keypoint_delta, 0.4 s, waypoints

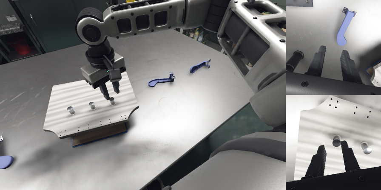R -105 315 294, 1 100 0, -70 1 -72, 30. L -492 253 101, 0 100 0, 61 0 79, 30. Base. Head -28 48. Camera 1211, 0 74 67, 100 0 0

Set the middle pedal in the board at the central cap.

R561469616543491484529504521 L500500500 B500500500 E501500
